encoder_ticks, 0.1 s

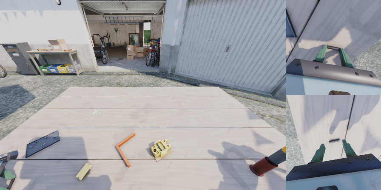R joints 96 84 -85 62 96 -75 -131, 386 -726 61, 0 0 -100, 95 31 0, 55. L joints 94 97 -94 104 -94 63 -55, 330 577 20, 0 0 -100, -89 -46 0, 42. Torso joints 397. Base. Camera 206 0 560, 83 0 -56, 0 -100 0
3137,3006,1085,2752,3136,1198,553,55,3122,3146,977,3229,978,2765,1428,42,397,0,0,2048

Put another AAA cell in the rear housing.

3137,3006,1085,2752,3137,1198,553,55,3124,3150,983,3233,980,2774,1427,40,397,0,0,2048
